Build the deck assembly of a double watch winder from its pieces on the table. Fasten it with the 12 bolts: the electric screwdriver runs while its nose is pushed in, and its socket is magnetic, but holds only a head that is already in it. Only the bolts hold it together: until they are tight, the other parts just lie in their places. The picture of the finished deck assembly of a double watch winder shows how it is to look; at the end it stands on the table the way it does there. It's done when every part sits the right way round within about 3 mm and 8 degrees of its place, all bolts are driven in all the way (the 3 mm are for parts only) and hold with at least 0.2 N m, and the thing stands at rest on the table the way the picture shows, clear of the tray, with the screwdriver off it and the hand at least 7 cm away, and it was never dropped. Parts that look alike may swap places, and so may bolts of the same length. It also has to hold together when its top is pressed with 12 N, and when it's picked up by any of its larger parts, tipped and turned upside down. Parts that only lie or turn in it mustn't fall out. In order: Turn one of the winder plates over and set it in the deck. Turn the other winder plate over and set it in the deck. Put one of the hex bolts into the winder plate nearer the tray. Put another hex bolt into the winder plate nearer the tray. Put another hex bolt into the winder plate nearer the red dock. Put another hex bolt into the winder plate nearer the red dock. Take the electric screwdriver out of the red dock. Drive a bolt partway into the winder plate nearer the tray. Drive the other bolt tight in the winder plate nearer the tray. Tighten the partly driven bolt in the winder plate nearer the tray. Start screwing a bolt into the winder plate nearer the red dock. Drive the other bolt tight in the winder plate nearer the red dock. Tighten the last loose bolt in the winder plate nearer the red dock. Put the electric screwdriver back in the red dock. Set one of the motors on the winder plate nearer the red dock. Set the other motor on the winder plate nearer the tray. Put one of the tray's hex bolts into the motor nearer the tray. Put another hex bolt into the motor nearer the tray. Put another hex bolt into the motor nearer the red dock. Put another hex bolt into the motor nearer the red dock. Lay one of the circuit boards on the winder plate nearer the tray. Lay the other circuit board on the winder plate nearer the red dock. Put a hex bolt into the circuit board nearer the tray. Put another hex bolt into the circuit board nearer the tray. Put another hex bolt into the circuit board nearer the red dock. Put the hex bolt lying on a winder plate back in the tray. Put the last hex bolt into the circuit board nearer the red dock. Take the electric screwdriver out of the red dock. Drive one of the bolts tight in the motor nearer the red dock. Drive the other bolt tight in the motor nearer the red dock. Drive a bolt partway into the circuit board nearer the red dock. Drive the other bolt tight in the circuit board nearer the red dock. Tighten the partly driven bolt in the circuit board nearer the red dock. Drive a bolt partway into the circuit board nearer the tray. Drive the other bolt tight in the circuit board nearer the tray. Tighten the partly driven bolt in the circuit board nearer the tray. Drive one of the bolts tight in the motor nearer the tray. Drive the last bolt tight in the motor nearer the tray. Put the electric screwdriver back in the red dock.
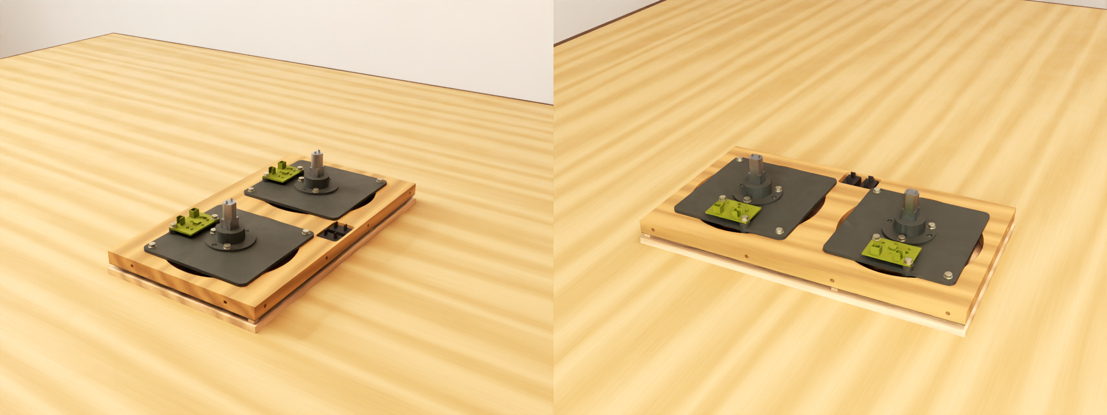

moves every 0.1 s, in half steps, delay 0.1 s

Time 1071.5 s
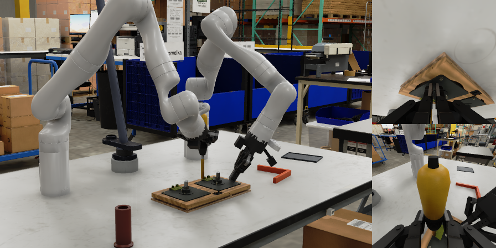C510 R512589659525548584596499472030e459482611 L537618654451587500499500400004e526494678

hold
hold
hold
hold
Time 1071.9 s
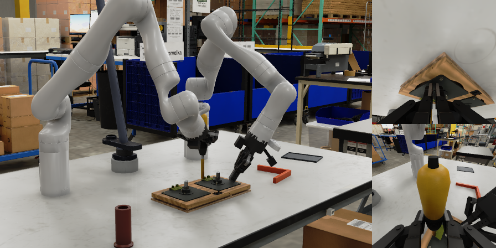C510 R512589659525548584596499472030e459482611 L537618654451587500499500400004e526494678

hold
hold
hold
hold
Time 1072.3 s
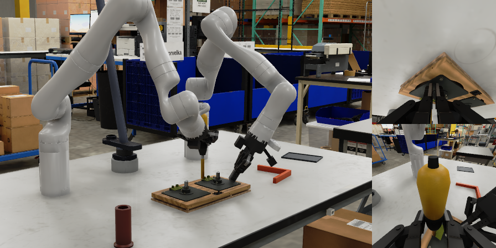C510 R512589659525548584596499472030e459482611 L537618654451587500499500400004e526494678

hold
hold
hold
hold
